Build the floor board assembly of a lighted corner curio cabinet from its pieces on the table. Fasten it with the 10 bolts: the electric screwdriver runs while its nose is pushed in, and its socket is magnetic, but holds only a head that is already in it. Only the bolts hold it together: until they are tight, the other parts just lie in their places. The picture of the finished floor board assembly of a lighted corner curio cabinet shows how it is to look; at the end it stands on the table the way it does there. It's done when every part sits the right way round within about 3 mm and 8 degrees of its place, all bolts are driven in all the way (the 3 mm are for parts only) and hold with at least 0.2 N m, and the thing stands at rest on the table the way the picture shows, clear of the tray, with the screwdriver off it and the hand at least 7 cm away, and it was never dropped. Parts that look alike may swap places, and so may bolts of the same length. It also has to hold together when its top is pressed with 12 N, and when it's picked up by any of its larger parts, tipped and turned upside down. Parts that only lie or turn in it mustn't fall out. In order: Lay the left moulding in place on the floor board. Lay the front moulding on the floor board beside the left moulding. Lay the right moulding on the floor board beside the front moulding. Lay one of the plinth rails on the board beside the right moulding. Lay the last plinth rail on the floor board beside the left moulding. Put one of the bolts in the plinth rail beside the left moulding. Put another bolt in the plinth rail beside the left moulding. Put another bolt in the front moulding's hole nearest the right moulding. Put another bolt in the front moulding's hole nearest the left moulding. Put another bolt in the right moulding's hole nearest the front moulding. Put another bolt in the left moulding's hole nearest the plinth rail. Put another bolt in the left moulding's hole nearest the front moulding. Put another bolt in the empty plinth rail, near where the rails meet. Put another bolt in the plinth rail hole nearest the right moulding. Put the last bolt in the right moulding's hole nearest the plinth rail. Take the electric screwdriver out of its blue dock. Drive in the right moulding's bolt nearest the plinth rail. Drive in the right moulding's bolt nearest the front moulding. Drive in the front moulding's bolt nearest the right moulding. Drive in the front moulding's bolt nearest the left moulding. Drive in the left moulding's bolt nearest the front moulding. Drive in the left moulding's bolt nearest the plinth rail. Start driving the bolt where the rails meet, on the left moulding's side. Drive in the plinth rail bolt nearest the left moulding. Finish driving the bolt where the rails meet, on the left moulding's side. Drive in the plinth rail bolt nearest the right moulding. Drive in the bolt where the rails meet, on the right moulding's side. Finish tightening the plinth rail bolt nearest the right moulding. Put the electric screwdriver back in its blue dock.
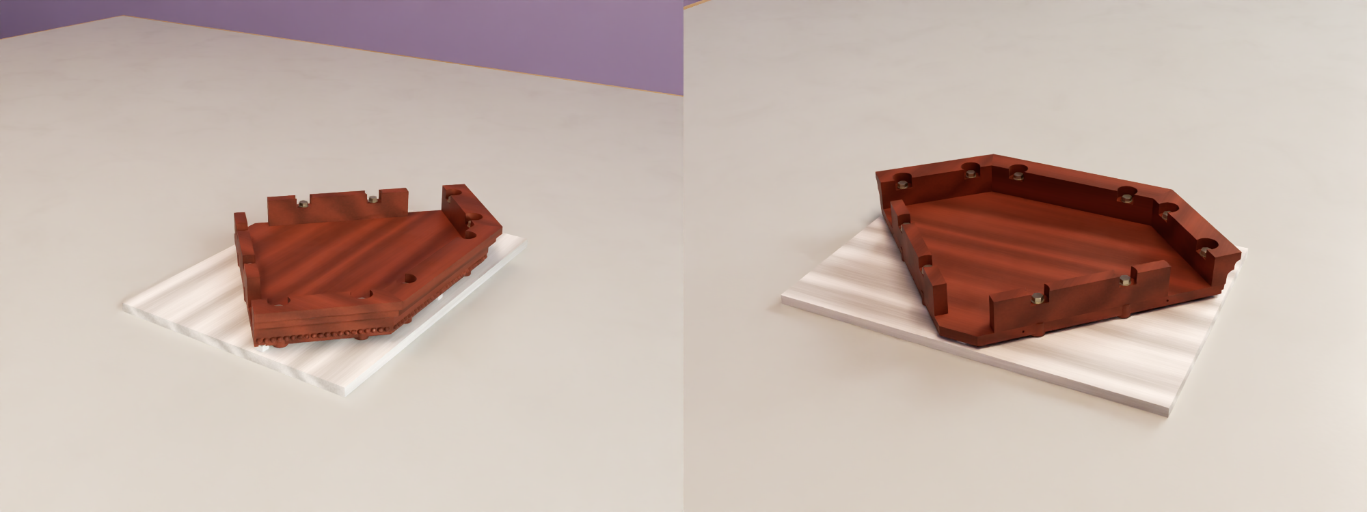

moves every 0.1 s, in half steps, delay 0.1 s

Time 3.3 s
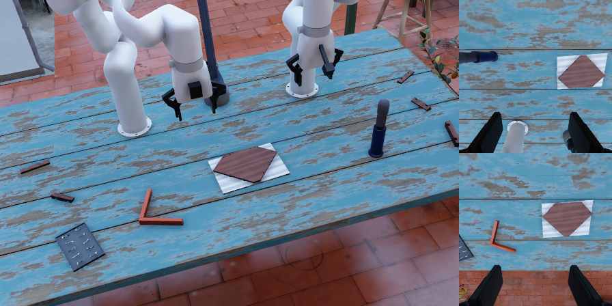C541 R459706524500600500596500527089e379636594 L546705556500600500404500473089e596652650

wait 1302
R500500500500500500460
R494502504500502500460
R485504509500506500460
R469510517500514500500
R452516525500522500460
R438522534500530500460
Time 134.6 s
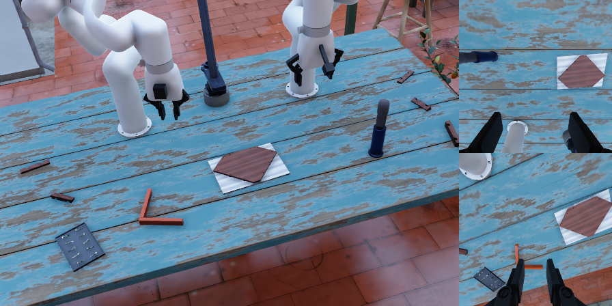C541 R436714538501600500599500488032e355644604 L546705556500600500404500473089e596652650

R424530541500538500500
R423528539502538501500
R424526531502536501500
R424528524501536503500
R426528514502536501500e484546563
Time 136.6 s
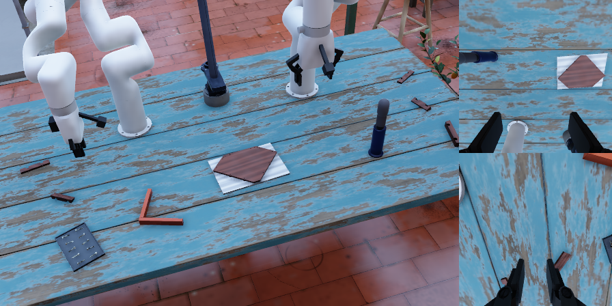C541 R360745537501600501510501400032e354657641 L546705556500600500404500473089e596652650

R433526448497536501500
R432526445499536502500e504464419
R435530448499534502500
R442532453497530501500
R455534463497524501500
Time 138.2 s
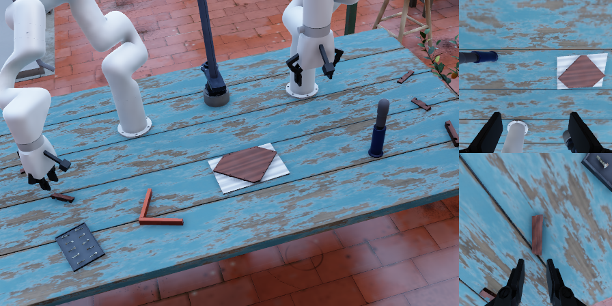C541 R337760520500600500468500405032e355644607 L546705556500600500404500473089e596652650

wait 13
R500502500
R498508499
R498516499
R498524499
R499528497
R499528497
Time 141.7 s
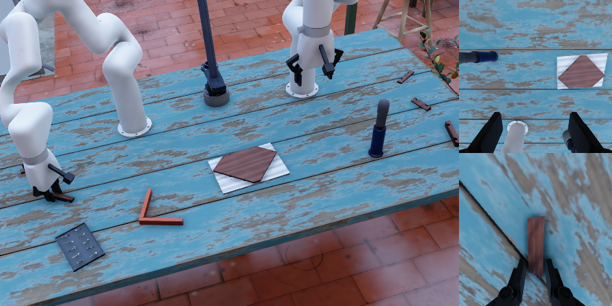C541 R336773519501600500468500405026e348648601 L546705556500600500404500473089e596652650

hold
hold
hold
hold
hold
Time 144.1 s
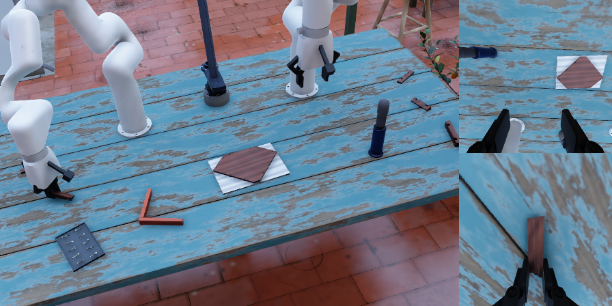C541 R337770519500600500468500405018e350646602 L545705556500600502406500466067e594651649

R533454503495486496500 L482500497513466506500
R555462504492478492500 L480500496515466504500
R570470504491472490500 L478500495515466504500
R579476508492468488500 L478500495514464504500
R584474508489466489500 L481498494514464504500e475488483
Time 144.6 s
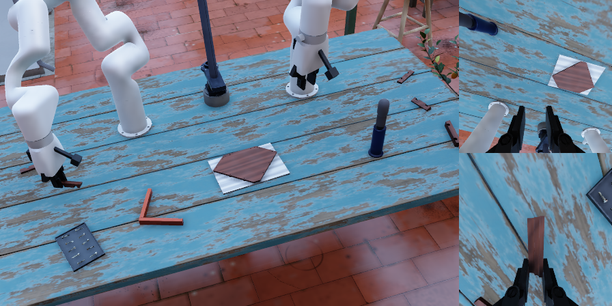C541 R348759520506600495482496402018e354645613 L539705555494599514420503441031e585645644

R584476508488466488500 L478498495514464504500
R582478507488468486500 L480500496513464506500
R583478505490466487500 L478502495513466506500
R585476506489466489500 L480500496515464506500
R585474504489466489500 L477500497515464504500
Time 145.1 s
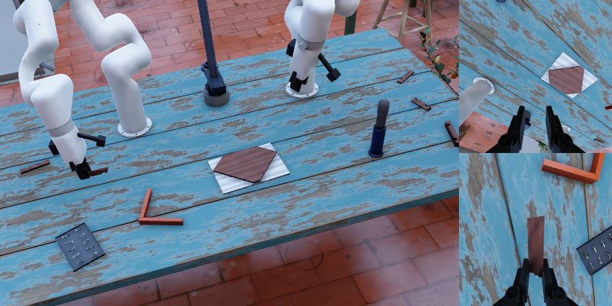C541 R369753521518598488512486402018e348652625 L534705554484596522443509418031e578642640

R584474503490466487500 L480500496514464504500
R582476502488466486500 L478500495514466504500
R580478506488468488500 L481500494513466506500
R583478509488466488500 L478500495513464506500
R583478509489466489500 L478500495514464504500e491498496
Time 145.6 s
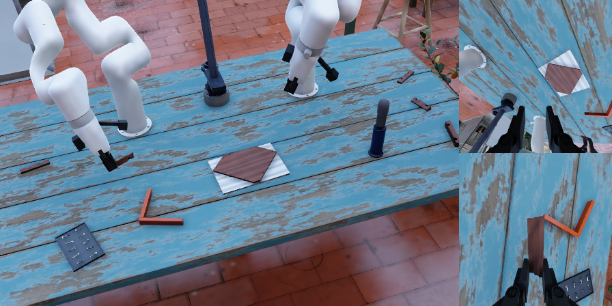C541 R391746522532594486539473412018e341659628 L528705553473592528471520406030e572639638

R584478508489466489500 L479500493515464504500
R586476507488466488500 L479498493515464506500
R584474508488466488500e467524460 L479498493513466506500
R584474508489466489500 L481500494514464504500
R581476504490466487500 L478500495514464504500
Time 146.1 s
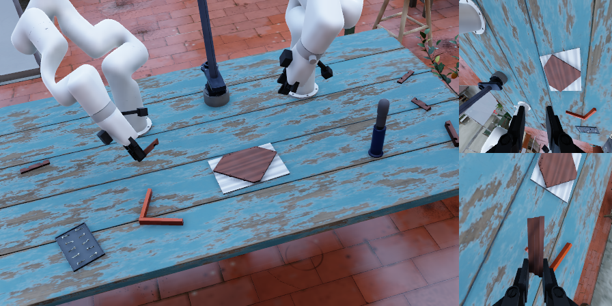C541 R411741524543589487559461429018e333665620 L523704552461588529499531405031e568639637

R583476505490468487500 L481500494513464506500
R584476503488468486500 L479500493513466506500
R586476507488466488500 L482500492514464504500
R581478504488468488500 L478500495514466504500
R580478506488466488500 L478500495513464506500
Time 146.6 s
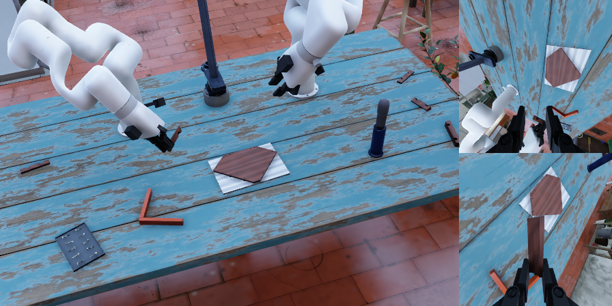C541 R436734526556583495573447457018e329667603 L517704550449582524530544415031e567638639

R581478509488466488500 L479500493513464506500
R582476507489468489500 L479500493514464504500
R584476508489468489500 L479500493515464504500
R580478506488466488500 L481500494513464506500
R578478505488466488500 L478500495513466506500
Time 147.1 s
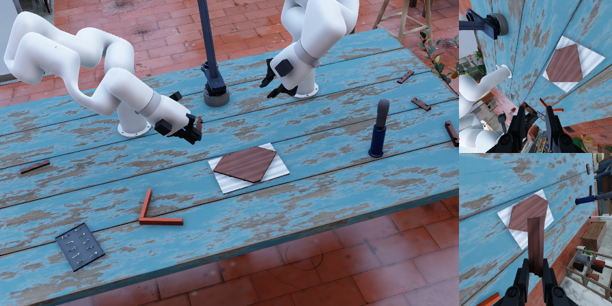C541 R457728527564577506577437486018e332668581 L511704548439577516553555436031e568638642

R580476506488468488500 L477498492514464504500
R573476507489470489500 L477500492514464504500
R562480507491474492500 L479500493513464506500
R545486502494482493500 L481500494513466506500e515504515
R529492504495490496500 L479500493514464504500
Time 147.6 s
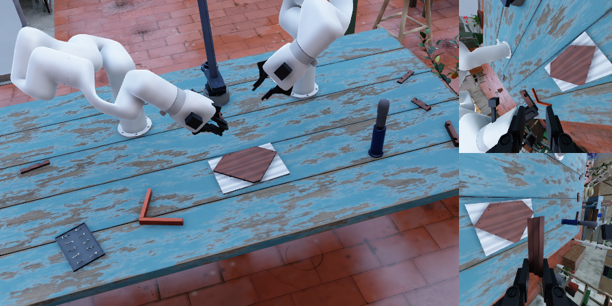C541 R477722528568572517570430514018e341671562 L506704546433574505567564463031e570638646

R512496498 L478500495514464504500
R504498502498498499500 L480502496514466504500
L482500492513464506500
L479500493514464504500
L477504492512468503500
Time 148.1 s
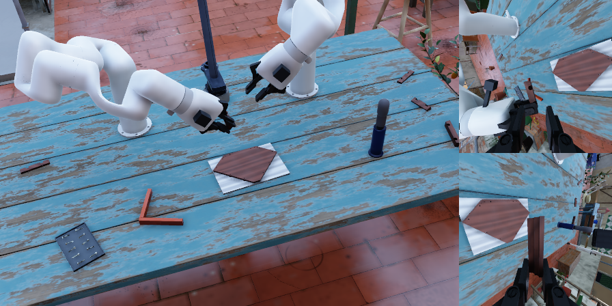C541 R481721529568571519568429519018e343671559 L500704545430571492572569495031e572639650

R500500500 L476510490509472504500
L470520489507478503500
L463528489506484502500
L463534491
L466536494500498500500
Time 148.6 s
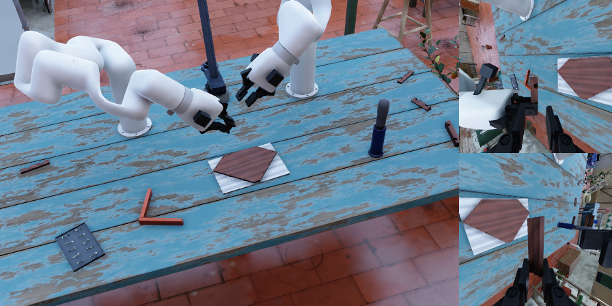C541 R481721529568571519568429519018e343671559 L493708542432571482568571518030e568638649

L476530494500498500500
L483520495
L493508495
hold
hold
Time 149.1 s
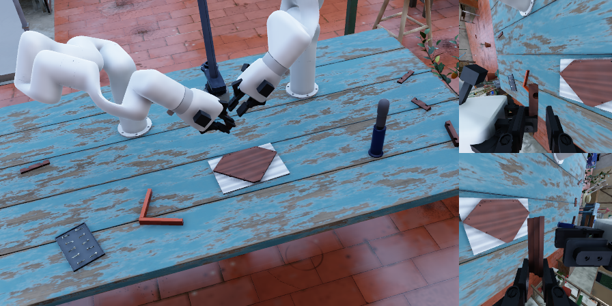C541 R480721529568571519568429519018e343671559 L487715541432571481568571519031e562636644

hold
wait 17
L498502499
L494504499
L488508497
L483512495498500499500
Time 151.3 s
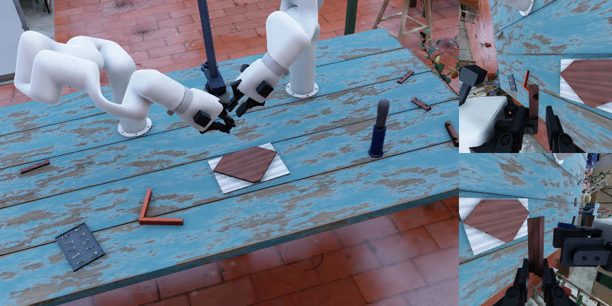C541 R480721529568571519568429519018e343671559 L486715540432571481568571519030e562636644

L481516494
L481516494
L485516494
L486514496
L491510496
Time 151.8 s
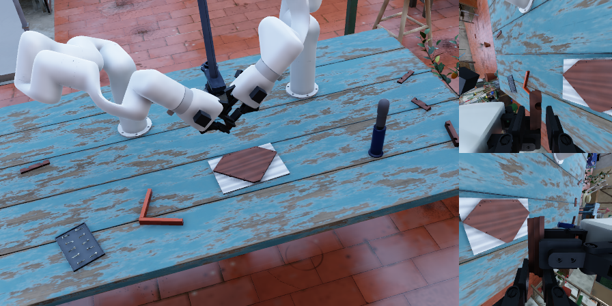C541 R481721529568571519568429519018e343671559 L482719539432571481568571518031e556636641

L494504498
hold
hold
L500500500500500500469
hold
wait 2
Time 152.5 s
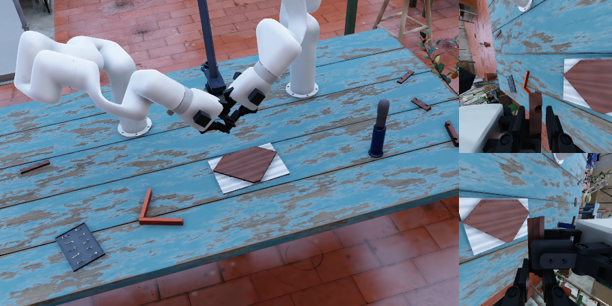C541 R480721529568571519568429519018e343671559 L480720539432571481568571519030e554636640

hold
hold
hold
hold
hold
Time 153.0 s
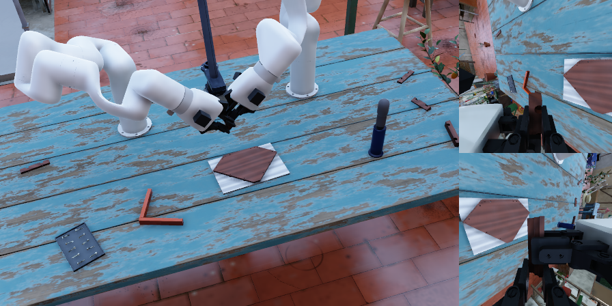C541 R480721529568571519568429519018e343671559 L480720539432571481568570519016e554636640

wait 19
R500500500500500500515
R500500500500500500512
hold
hold
hold
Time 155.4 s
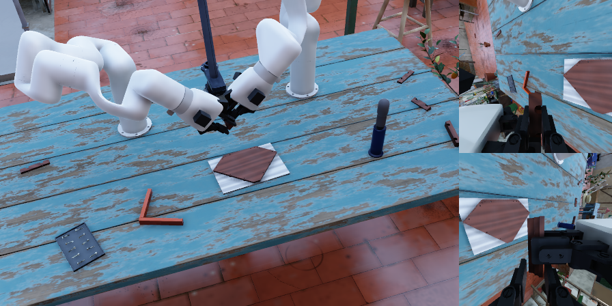C541 R480721529568571519568429519026e343671559 L480720539432571481568570518015e554636640

hold
R498496499
R493490497 L502498501
R482480492 L506494502
R470468489 L512488503
R457460488 L514486504
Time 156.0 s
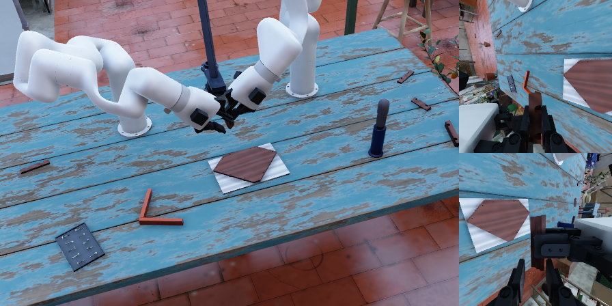C541 R478718528568571519568429520031e342672560 L481719539432571481568571518015e555636640

R448458489500500504500 L513488506499502497500
R437464488498500510500 L508498508499506493500
R430476490497500518500e478496536 L501510507499512487500
R423492493495498526500 L493526506499516482500
R415502494493498532500 L486538507499520476500
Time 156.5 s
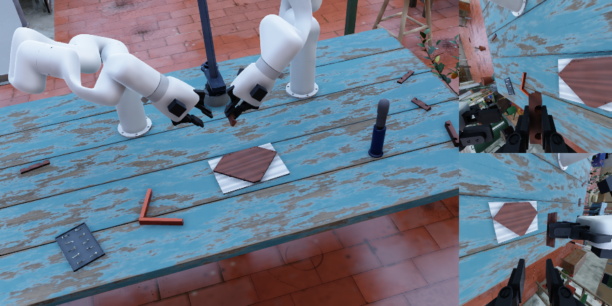C541 R464710525563575517573434520031e334673569 L483718540435574483573567515015e557636642

R412510497491500535500 L481546509498522473500
R408512497491500537500 L480546507498524473500
R408510497491498537500 L481548509499522471500
R406510497491500537500 L479548508499522471500
R410512496491500537500 L479546508497524472500
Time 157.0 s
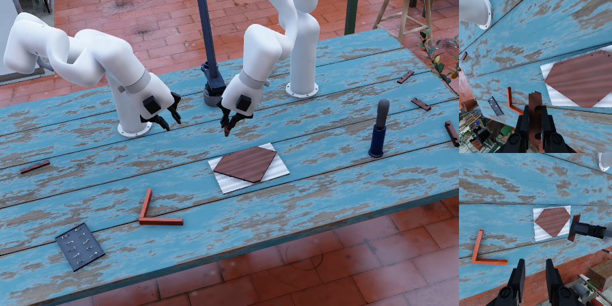C541 R438712525536593510589463525031e332667582 L478731543454589494589546496015e545636636

R409512494491500537500e505480535 L482548507497524472500
R414510493491498535500 L480546507497524472500
R422508495491500531500 L480548507499522471500e436518486
R438506497493500527500 L482548506499522471500
R455506498496500520500 L482546506499524471500
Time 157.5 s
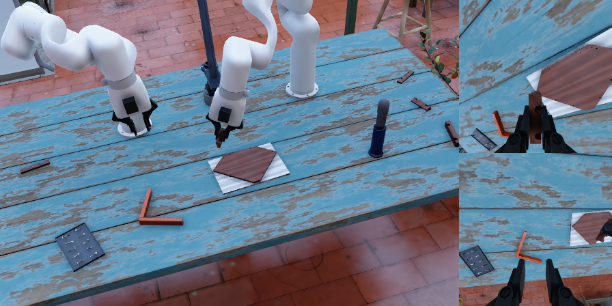C541 R416714524507600502596492526031e333663592 L473744544478597500594522476015e530639631

R475504498497500512500 L482546506498522473500
L482548507498520475500
R499500502 L487548505497516481500
L490546502498512488500
R500500500 L496544500499506493500
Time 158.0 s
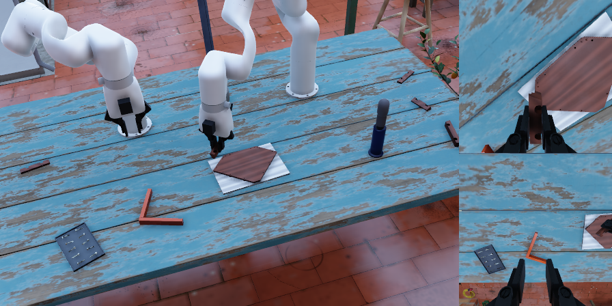C541 R412715523500600500596500527031e333662594 L469756546499600501591502459015e516645629

L499538497
L501530498
L502524501500500500500
L501514503
hold
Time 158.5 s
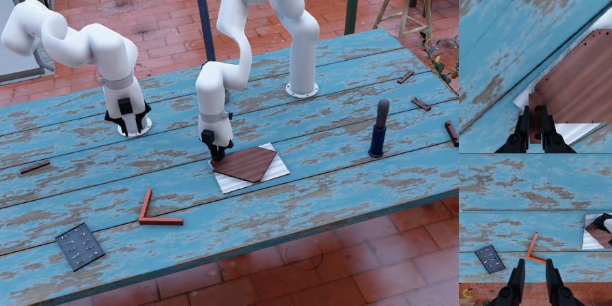C541 R412715523500600500596500527031e333662594 L469764546501600500590499457015e511649626

L501500498
hold
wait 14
L500502500
L500506500
L499508502
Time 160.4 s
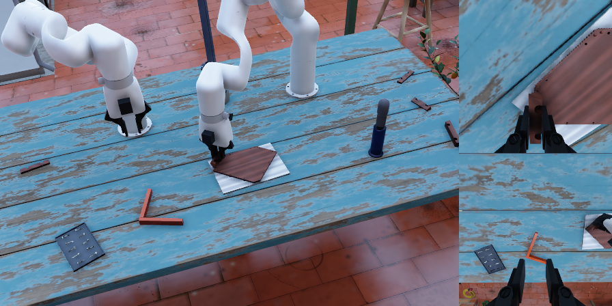C541 R412715523500600500596500527031e333662594 L469765546501600500590499457015e510649626

L499508502
L497508501
L500508500
hold
L501504498
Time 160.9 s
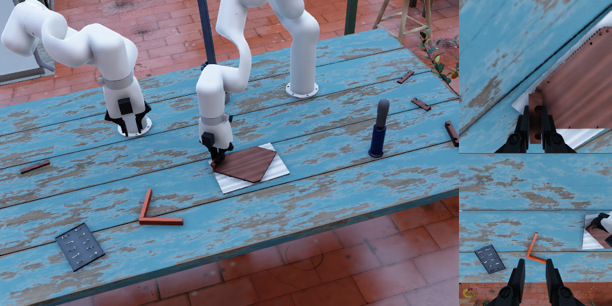C541 R412715523500600500596500527031e333662594 L469767546501600500590499457015e509650625

L500504500
L499504502
L500502500
L500504500
L502504501
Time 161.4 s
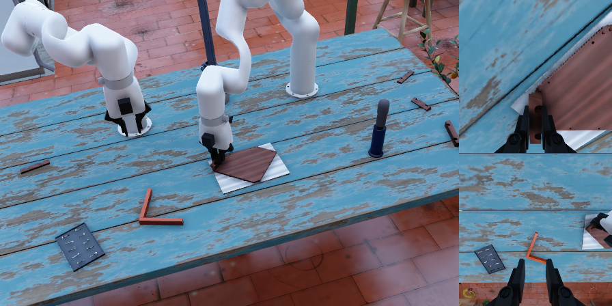C541 R412715523500600500596500527031e333662594 L469768546501600500590499457015e509650625

L500504500
L500504500
L500506500
hold
L500500500
hold
hold
L500500500
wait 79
L500500500500500500515
L500500500500500500511
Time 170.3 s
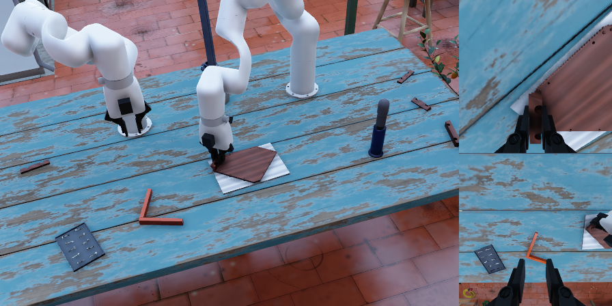C541 R412715523500600500596500527031e333662594 L469768546501600500590499457015e509651625

hold
hold
L500498500
L500494500
L500484500
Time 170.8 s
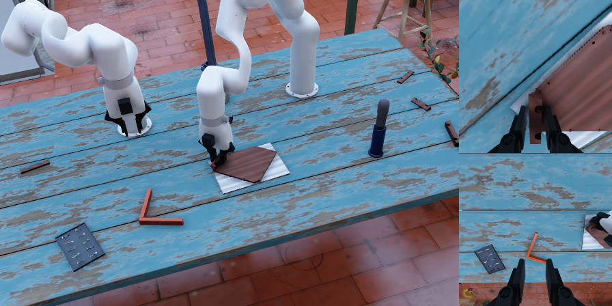C541 R412715523500600500596500527031e333662594 L469768546501600500590499457027e509651625

L500468500
L502452501
L506436496500498500500
L518430493500492500503
L534426486500484500500
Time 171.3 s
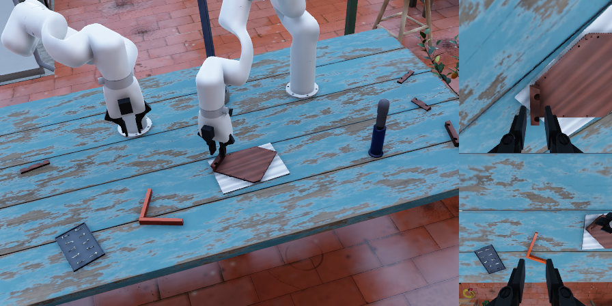C541 R412715523500600500596500527031e333662594 L469759546501600500590499457027e514647628

L549436486500476500500
L564448484500470500500
L572454479503464499500
L580458476503462499500
L580456476500462500500
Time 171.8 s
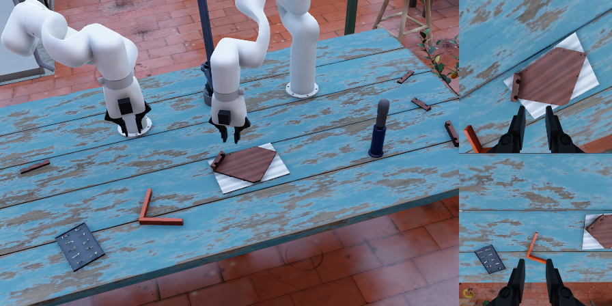C541 R412715523500600500596500527031e333662594 L483743542500600500598500479030e526641630

L581456478500462500500
L580458482500462500500
L577460483501464498500
L580458482501464498500
L579456479500462500500
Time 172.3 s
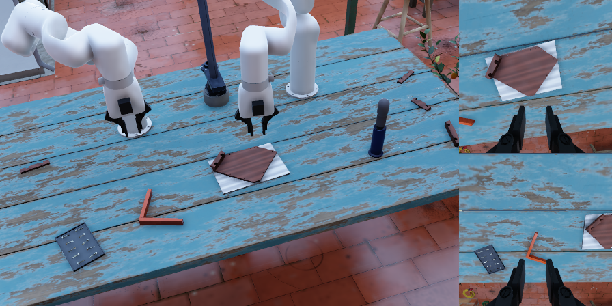C541 R412715523500600500596500527031e333662594 L504732536500600500599500514030e537638632

L574456479500462500500
L576458480503464499500
L578458481502464501500
L580458480500462500500
L580456480500462500500
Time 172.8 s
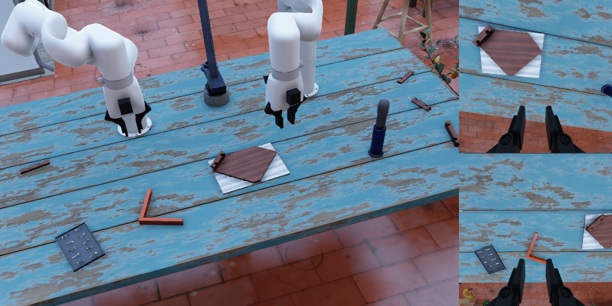C541 R412715523500600500596500527031e333662594 L524720531500600501589500546030e544637633

L577464483501464498500
L577472487501462498500
L577484494500462500500
L572492500500464500500
L574498505500462500500
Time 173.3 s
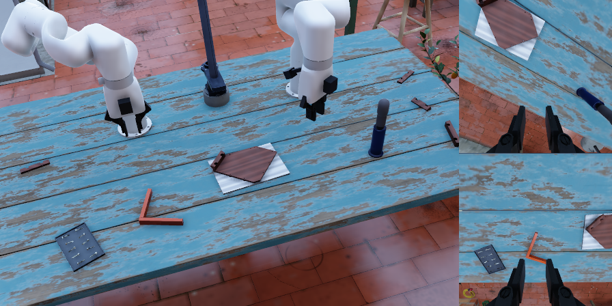C541 R412715523500600500596500527031e333662594 L545712527500600500568500573030e547637633

L570500508500464500500
L569502508500464500500
L573502507500462500500
L573500507500462500500
L572500509500464500500
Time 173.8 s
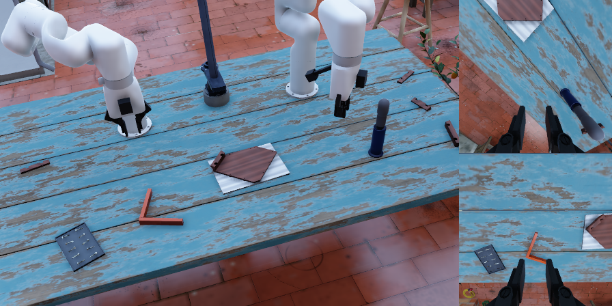C541 R412715523500600500596500527031e333662594 L564712528500600500539500592030e550636634

L574502510500462500500e489502489
L570504510500464500500
L569502508501464498500
L577500509501462498500
L570502508500464500500
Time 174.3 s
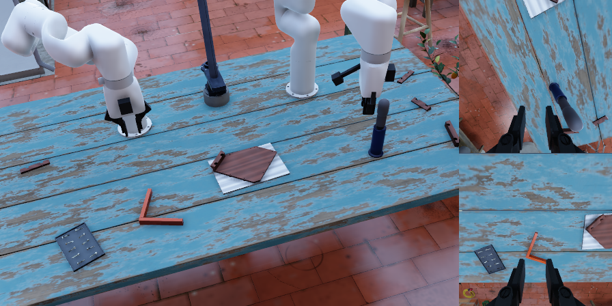C541 R412715523500600500596500527031e333662594 L581712530499600500509500600030e547637630

L572502509500462500500
L570504510500462500500
L568506509500464500500
L574514516500464500500
L569522521500462500500
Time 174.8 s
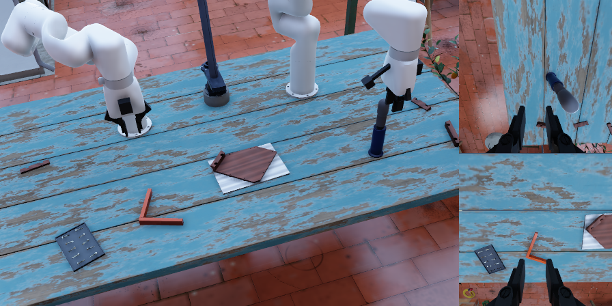C541 R412715523500600500596500527031e333662594 L602713533500600501472499596030e543640621

L568532529498462499500
L564538534498464499500
L564544538500464500500
L563544536500464500500
L562544538500462500500
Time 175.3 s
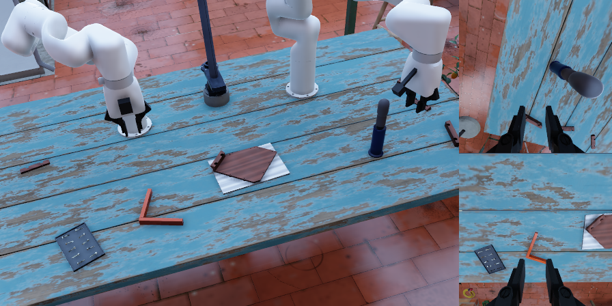C541 R412715523500600500596500527031e333662595 L620721540499600500441499581030e544643614

L564542538499462497500e508520466
L564542538499462497500
L565544536500464500500
L570544541500462500500
L567542537498464499500
